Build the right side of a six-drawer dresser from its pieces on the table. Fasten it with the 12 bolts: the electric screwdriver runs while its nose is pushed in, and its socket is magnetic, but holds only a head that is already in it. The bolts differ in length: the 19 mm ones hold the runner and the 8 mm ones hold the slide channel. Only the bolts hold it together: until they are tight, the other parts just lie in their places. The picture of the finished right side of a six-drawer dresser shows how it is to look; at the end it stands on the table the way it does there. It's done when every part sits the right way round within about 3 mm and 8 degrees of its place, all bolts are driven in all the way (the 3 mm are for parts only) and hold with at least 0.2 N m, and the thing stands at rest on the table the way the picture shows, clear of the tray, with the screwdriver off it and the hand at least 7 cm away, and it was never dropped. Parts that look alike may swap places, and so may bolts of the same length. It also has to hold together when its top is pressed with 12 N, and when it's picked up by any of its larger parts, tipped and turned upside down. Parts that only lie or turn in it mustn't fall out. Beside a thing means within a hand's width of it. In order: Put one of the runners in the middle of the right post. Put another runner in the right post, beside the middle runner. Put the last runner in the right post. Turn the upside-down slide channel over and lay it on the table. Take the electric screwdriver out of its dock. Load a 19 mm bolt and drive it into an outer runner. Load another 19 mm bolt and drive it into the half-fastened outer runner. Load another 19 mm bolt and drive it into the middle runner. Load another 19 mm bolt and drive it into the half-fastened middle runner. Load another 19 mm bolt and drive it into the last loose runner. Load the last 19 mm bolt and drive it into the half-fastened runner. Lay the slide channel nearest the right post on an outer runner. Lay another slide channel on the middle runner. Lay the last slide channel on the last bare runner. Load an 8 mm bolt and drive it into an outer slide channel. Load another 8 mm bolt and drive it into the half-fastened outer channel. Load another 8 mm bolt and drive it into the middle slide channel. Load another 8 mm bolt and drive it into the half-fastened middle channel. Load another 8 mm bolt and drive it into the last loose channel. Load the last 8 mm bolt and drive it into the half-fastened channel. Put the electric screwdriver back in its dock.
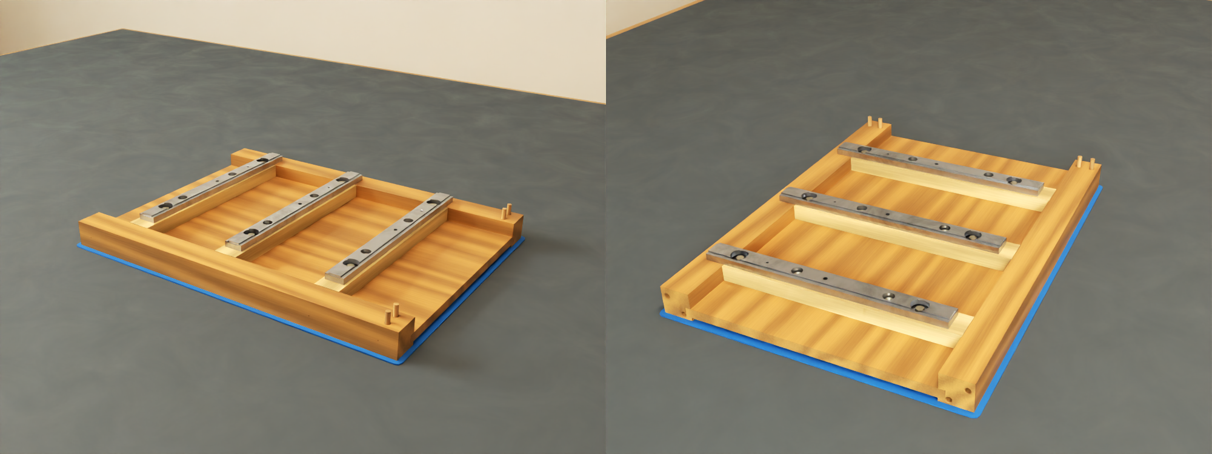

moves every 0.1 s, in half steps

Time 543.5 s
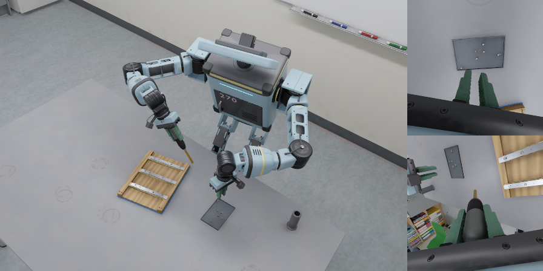C545 R493804547551582474427557538031e433777630 L541836497500600500424501435015e616782513

L485528506500488502503
L496516500
L498506500500500500496
hold
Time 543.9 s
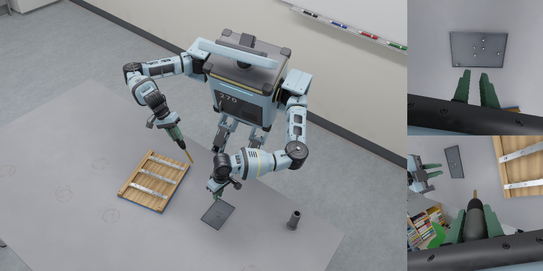C545 R493804547551582474427557538031e433777630 L539840497500600500428500431017e614784514

hold
hold
hold
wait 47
L502500500500504500500
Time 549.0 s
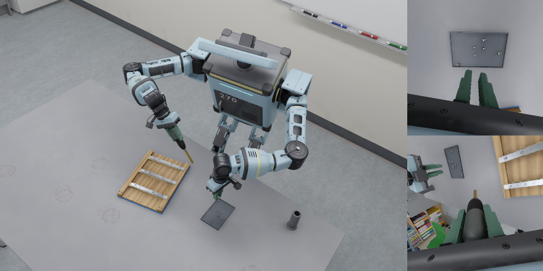C545 R493804547551582474427557538031e433777630 L539840498500600500427500431014e614784514

L504504499500512500500
L506510499500524500500
L508516499500544500500
L512522497500560500500
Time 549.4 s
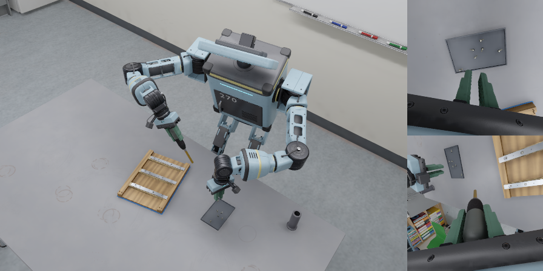C545 R493804547551582474427557538031e433777630 L540843497500600500412500452014e615785514

L517526496500570500500
L517528496500574500500
L516528498500576500500e512500499
L516528498500578500500
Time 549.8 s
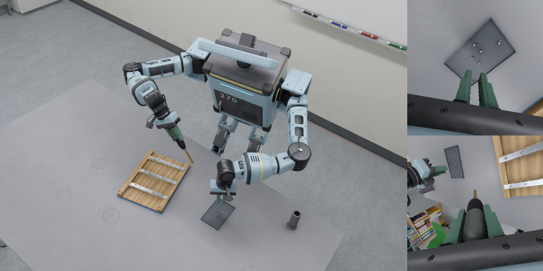C545 R493804547551582474427557538031e433777630 L544849497500600500400500507014e618786514

L515526496500578500500
L516528498500576500500
L514526498500572502500
L512522497500564500500
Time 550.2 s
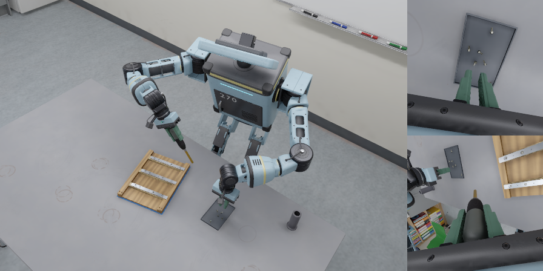C545 R493804547551582474427557538031e433777630 L547855496500600500420500560014e621787514

L510516497500546500500
L506510499500530500500
hold
L500502500500504500500
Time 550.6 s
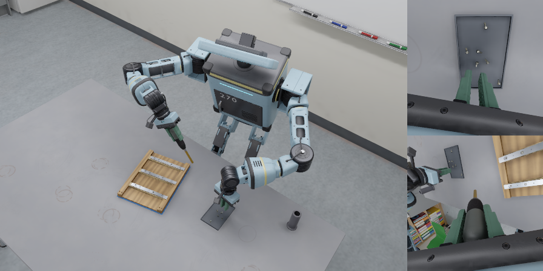C545 R493804547551582474427557538031e433777630 L549857496500600500433500574014e622788514

hold
hold
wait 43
L500504500
L500510500
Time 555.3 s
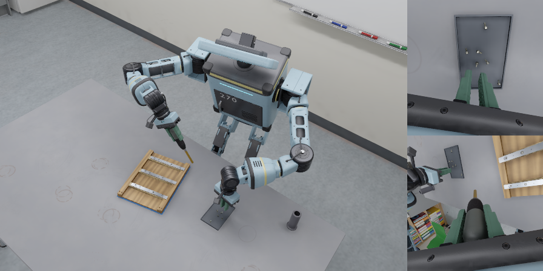C545 R493804547551582474427557538031e433777630 L548857496500600500433500574014e622788514

L500512500
L500512500
L500512500
L500512502
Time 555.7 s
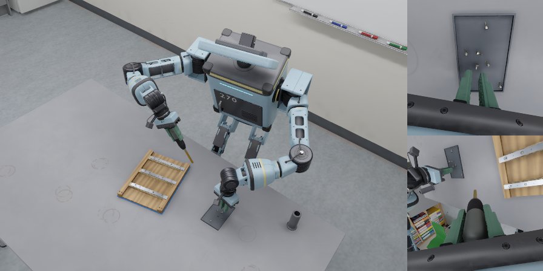C545 R493804547551582474427557538031e433777630 L548860496500600500433500574014e622790515

L500510500
L500510500
L500512500
L500510500
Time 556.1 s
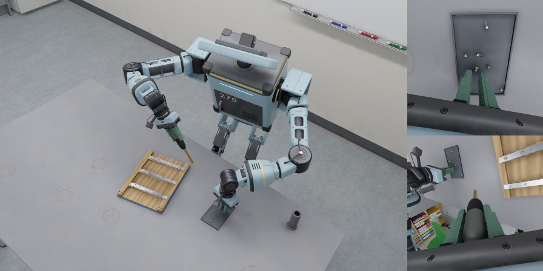C545 R493804547551582474427557538031e433777630 L548863496500600500433500574014e621791515

L500506500
L500504500
hold
L500502500
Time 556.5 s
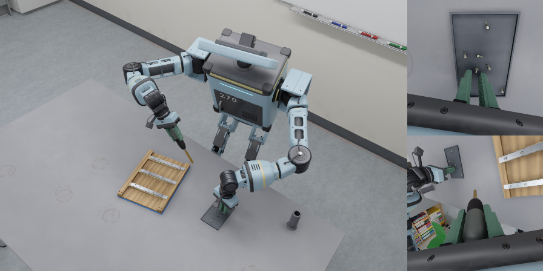C545 R493804547551582474427557538031e433777630 L548864496500600500433500574014e621791515

L500502500
L502502500
L502504500
L500506500
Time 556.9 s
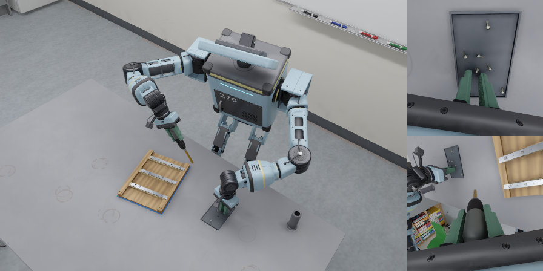C545 R493804547551582474427557538031e433777630 L549864496500600500433500574014e621792515

L500508500
L500510500
L500508500
L500500500
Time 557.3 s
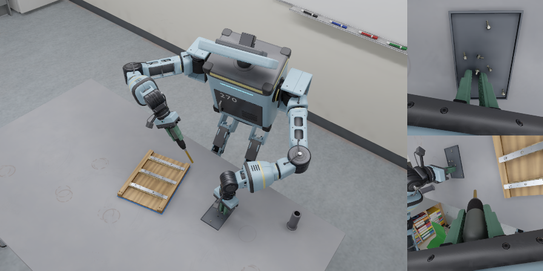C545 R493804547551582474427557538031e433777630 L548865496500600500433500574014e621792515

hold
hold
hold
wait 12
L500500500500500500486
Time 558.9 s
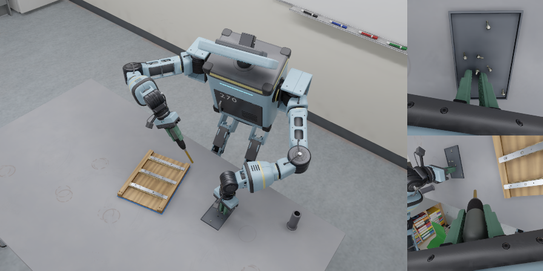C545 R493804547551582474427557538031e433777630 L548865496500600500433500574014e621792515

hold
hold
hold
L500494500
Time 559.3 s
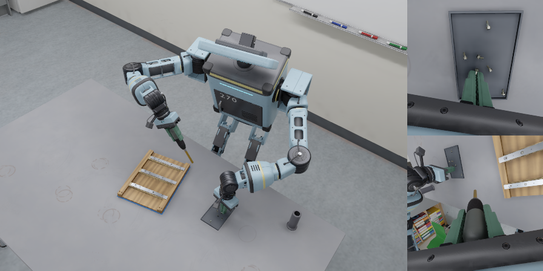C545 R493804547551582474427557538031e433777630 L548865496500600500433500574002e621792515

L500484500
L498470504500502502500
L495458509501506504500
L485454520505518509500
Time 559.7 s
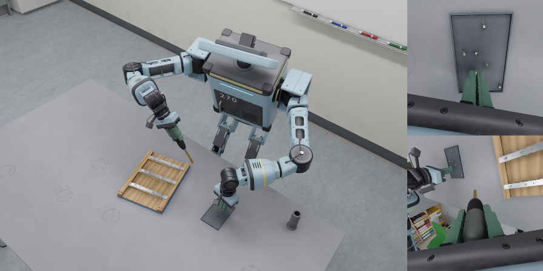C545 R493804547551582474427557538031e433777630 L548859497499600500434499575002e622790514

L471462537508534517500
L459472551509546525500
L450478560508554531500
L448480566506558537500
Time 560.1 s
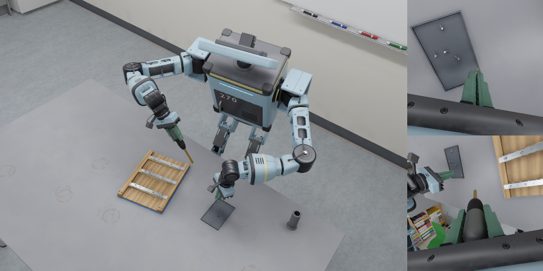C545 R493804547551582474427557538031e433777630 L539852507483598509464485592002e625790514

L447480568501558540500
R502502500 L447480568497558542500
R506506497 L448480566495556542500
R509512495 L448480566493554543500
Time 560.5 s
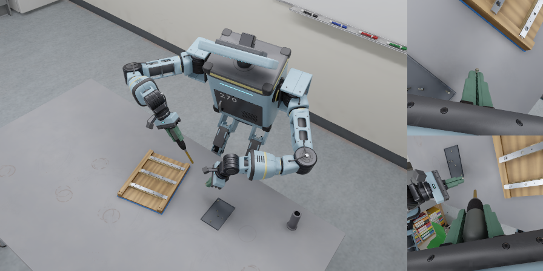C545 R494805547551582474427557538031e434778629 L528848522460589521513483598002e627795516

R513518494 L452480565491550543500
R513520492 L459482553489540537500e499518506
R511514493 L471488537491526527500
R506508497 L485492520496514516500
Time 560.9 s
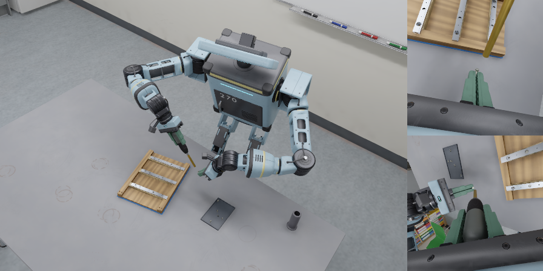C545 R496809545551582474427557538031e434779627 L519844533444578529544498590002e627799517

L495496509499506506500
hold
R500498500
hold
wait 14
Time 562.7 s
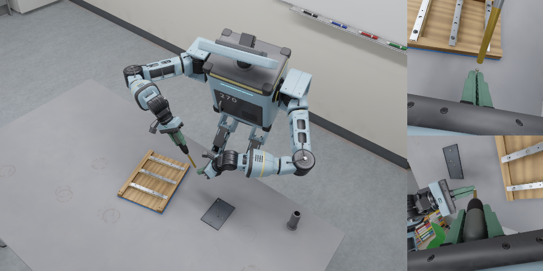C545 R496810545551582474427557538031e434780627 L518844534443577530547500588002e627799518

R502500498
R506508497
R509512495
R508508497
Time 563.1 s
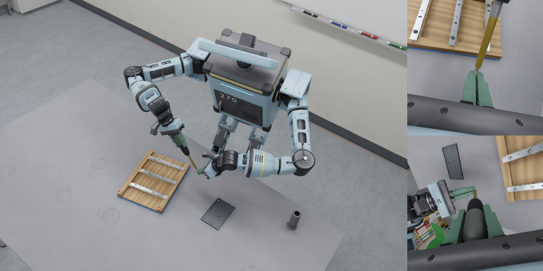C545 R498811544551582474428557538031e435780626 L518844534443577530547500588002e627799518

R504502499
hold
R500500500
hold
R502500500
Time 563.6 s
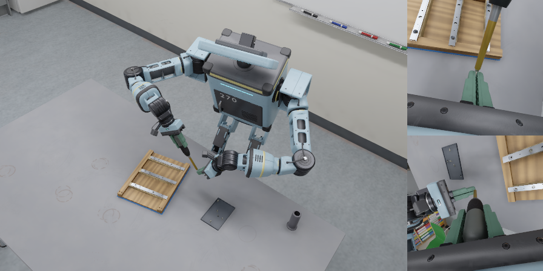C545 R498812544551582474428557538031e435781626 L518844534443577530547500588002e627799518

hold
R502500498498498500500
R500500498496492501500
R500500498491486505500
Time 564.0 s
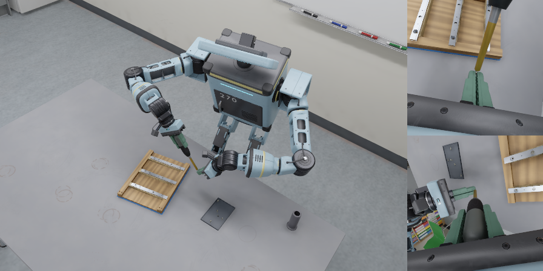C545 R498812544551582474425557534031e435781625 L518844534443577530547500589002e627799518

R502500498485478506500
R504498499481472508500 L500498500
R504498500479468509500
R504498502476464511500
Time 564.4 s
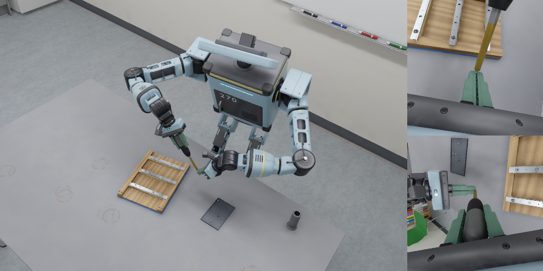C545 R499812544550582474416554508031e436782625 L518844534443577530547500589001e627799517

R500500504474460511500
R498502502472456511500
R496500500472452513500
R498500498470450516500
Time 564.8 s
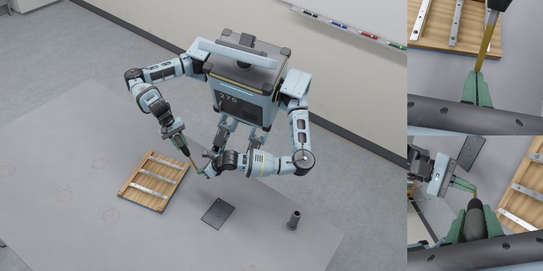C545 R499813544552582474416543467031e436783626 L518843534443577530547500588001e627799517

R500498496470450516500e500498496
R500496496468450516500
R502496498466450518500
R504496500466448518500
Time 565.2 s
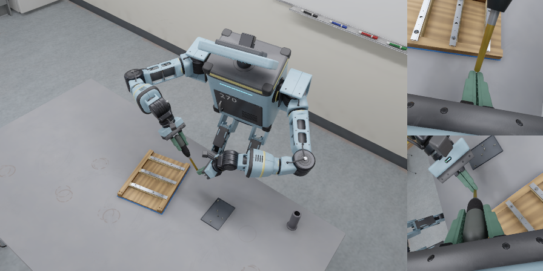C545 R499812544551582474432520429031e436784625 L518843534443577530546500589001e627799517

R504498500466448516500
R502500502464446516500
R502500502464444516500
R500498500466444518500
